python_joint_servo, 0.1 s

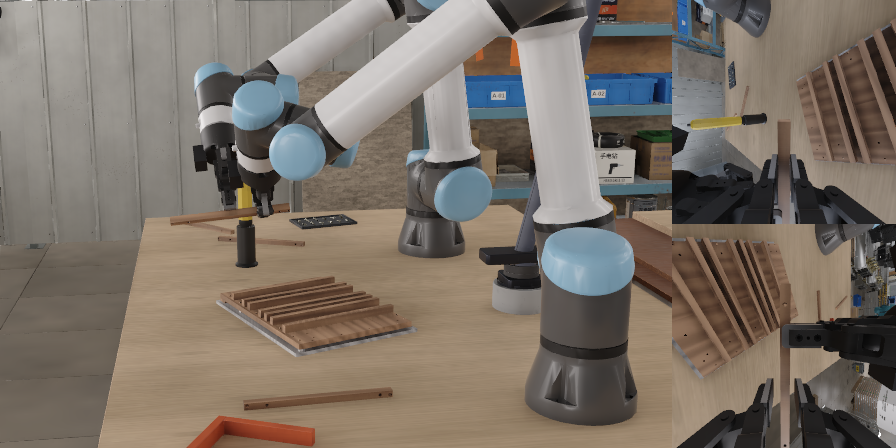R joints 5 8 115 124 45 8, 518 -72 199, -6 70 -71, 6 71 70, 23. L joints 19 11 117 142 46 -153, 461 -36 200, -6 -72 -69, -6 70 -72, 11. Camera 569 1569 539, -14 -96 -23, -99 15 0
right.servo_j([0.095, 0.142, 2.010, 2.157, 0.789, 0.135])
right.gripper.move(0.023)
left.servo_j([0.331, 0.183, 2.042, 2.470, 0.803, -2.678])
left.gripper.move(0.011)

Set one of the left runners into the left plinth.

right.gripper.move(0.001)
left.gripper.move(0.000)
